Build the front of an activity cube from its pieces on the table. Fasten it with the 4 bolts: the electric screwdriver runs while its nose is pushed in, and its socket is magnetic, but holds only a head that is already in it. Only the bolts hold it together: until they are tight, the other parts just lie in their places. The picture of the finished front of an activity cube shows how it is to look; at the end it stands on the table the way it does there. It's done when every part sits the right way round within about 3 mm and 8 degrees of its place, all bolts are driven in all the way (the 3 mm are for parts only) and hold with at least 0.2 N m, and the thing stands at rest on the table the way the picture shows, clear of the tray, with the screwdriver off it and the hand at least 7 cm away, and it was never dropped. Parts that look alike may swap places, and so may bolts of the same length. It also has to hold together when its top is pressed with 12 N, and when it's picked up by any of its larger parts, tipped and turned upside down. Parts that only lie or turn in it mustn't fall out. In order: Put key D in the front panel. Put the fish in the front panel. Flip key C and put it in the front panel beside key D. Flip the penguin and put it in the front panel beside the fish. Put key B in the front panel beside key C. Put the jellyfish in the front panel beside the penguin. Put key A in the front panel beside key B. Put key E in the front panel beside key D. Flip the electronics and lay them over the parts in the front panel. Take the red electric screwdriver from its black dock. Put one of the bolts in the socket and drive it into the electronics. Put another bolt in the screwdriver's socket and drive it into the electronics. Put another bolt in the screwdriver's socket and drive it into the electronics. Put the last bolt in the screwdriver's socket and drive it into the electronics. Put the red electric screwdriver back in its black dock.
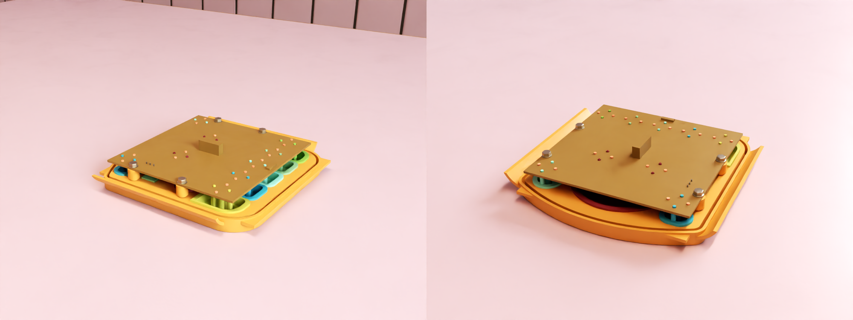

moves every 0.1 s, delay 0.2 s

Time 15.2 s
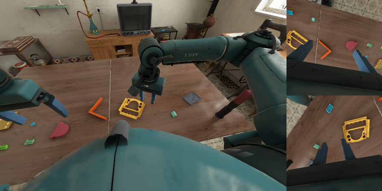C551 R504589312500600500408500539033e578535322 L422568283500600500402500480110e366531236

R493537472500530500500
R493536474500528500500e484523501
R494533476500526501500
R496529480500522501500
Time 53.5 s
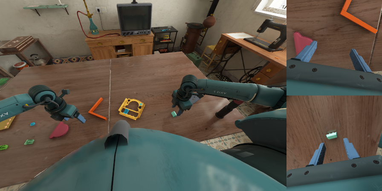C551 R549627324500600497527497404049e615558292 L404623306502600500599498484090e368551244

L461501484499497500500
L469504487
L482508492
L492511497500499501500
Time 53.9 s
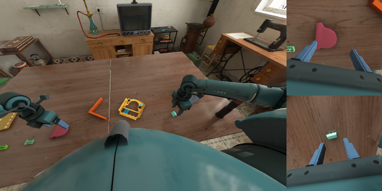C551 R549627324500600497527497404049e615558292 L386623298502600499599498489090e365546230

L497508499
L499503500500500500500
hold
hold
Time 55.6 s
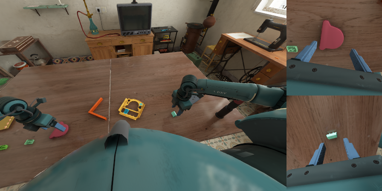C551 R549627324500600497527497404049e615558292 L382626297502600499599498489090e365546228

R502520503503499501500
R501518502
R501515501501499500500
R500511500
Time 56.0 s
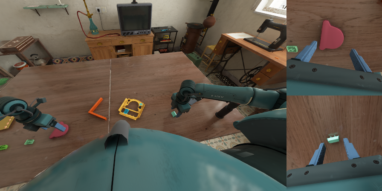C551 R549634325499600500528500404049e614560291 L382626297502600499599498489090e365546228

R500508500
R500506500
R500504500
hold
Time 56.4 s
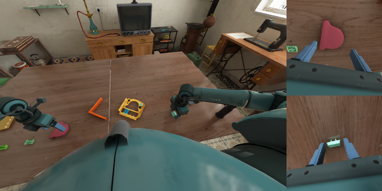C551 R549639325499600501529501404049e613562291 L382626297502600499599498489090e365546228

hold
R500500500500500500494
hold
R500500500500500500494
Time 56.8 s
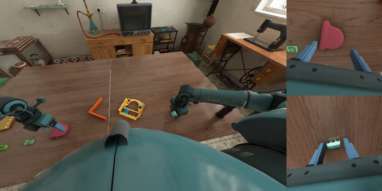C551 R549640325499600501529501404049e613563291 L382626297502600499599498489090e365546228

hold
R500500500500500500494
hold
hold
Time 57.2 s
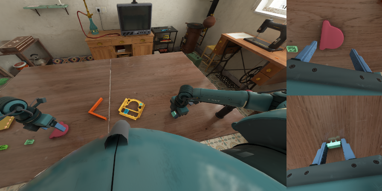C551 R549641325499600501529501404038e613563291 L382626297502600499599498489090e365546228

hold
R500500501500500500494
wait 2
R500500500
hold
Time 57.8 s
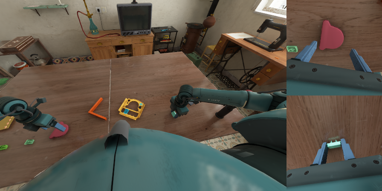C551 R549641325499600501529501404036e613563291 L382626297502600499599498489090e365546228

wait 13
R500498500 L503500501500500499492
R500491500 L509499502499499498500
R498484499501497502500 L517497503498498495492
R492478498502489506500e508486497 L528494505497498492492
R485475496504480510500 L537492507495497489492e502503517
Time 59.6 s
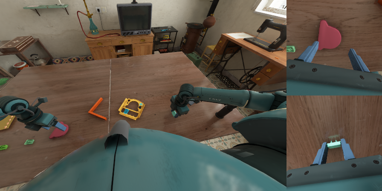C551 R549638325499600502530502405036e614562291 L385626297504600498599496490079e365546229

R480480495505474514500 L545491508494496487492
R478487494506471516500 L550490508494496486492
R477491494507470516500 L551490508493496485492
R476492493509469517500 L552489509493496484492
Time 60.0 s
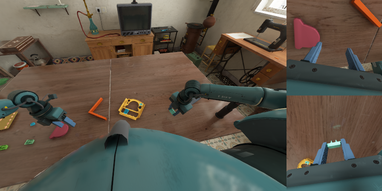C551 R542629323481598505557515419036e617557288 L402623300521597491598478496063e366548236

R476492493511470516500 L550489509494496485492
R476492493513471516500 L550489509493496485492
R476491493515472516500 L551488510493496485492
R477491493517473517500 L551488510493497485492e511510524
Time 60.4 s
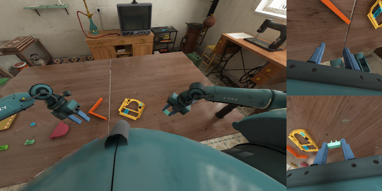C551 R532625320456590504580541456036e620555285 L424618304544589484590457505047e369553245

R477491493519474517500 L551488510492497485492
R477491493520475517500 L551487510492497485492
R477490494522477517500 L551487509492497485492
R478490494523478516500 L550487509492497486492
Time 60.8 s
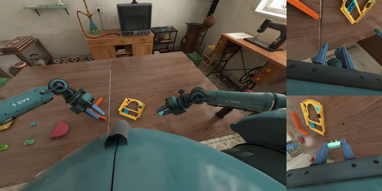C551 R522621317433574504574567502036e621555282 L447612309563574477578439516031e374558256

R479490493524480516500 L548488509492497486492
R479490492525482516500 L547488509492497486491
R479490493527484517500 L543489507493497488500
R479490493527485517500 L539491506494497489500
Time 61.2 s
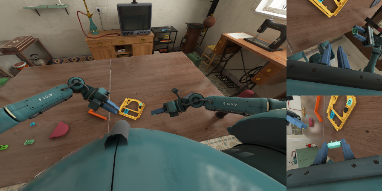C551 R512616314416554503549573547036e621559281 L469607313578555472562426527014e383565266

R481490493526486516500 L534495504495498491500
R484491494523488514500 L528499501497499494500
R488493496517492511500 L521502499
R492496497511495507500 L513504497
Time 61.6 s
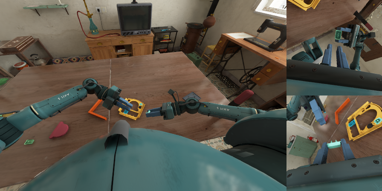C551 R503612311405532500519556581036e618570277 L485604315586540470550421536014e391572272

R496498498506497503500 L506503498
hold
hold
hold
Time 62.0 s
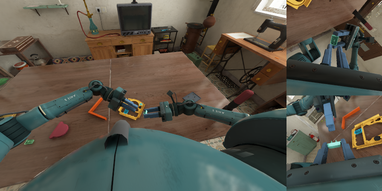C551 R501611310403524497509545589036e615577273 L490605314587539470548420536014e395574274

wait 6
L501501499
L505503498
L510505497
L513506496
L514507496501499500500
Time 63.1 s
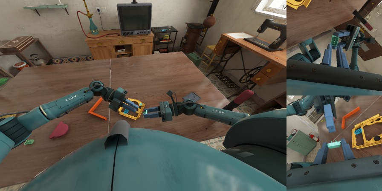C551 R501611310403524497509545589036e615577274 L492606314587539470549420536014e395574274

L513507496
L511505496
L508504497
L506503498
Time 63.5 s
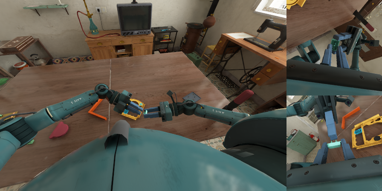C551 R501611310403524497509545589036e615577274 L497609312587540471548420536014e397576274

L504502498
L503501498
L502500499
hold
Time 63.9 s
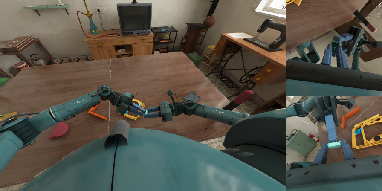C551 R501611310403524497509545589036e615577274 L500610311587540471548420536014e399577275

hold
L500500501500500500494
hold
hold
L500500500500500500497
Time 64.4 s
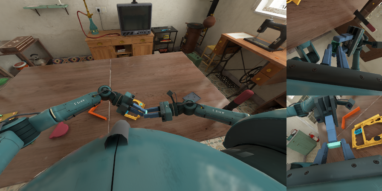C551 R501611310403524497509545589036e615577274 L500610311587540471548420536012e399578275

hold
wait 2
L499500499500500500497
hold
L500500500
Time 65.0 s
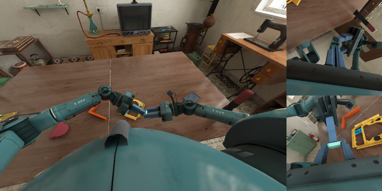C551 R501611310403524497509545589036e615577274 L500610311587540471548420536002e399578275

hold
hold
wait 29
Re501493505
Re502489509
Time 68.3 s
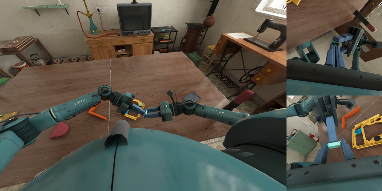C551 R500611310403524497508545589036e615577274 L500610311587540471548420536002e399578275

Re502490510
hold
hold
hold
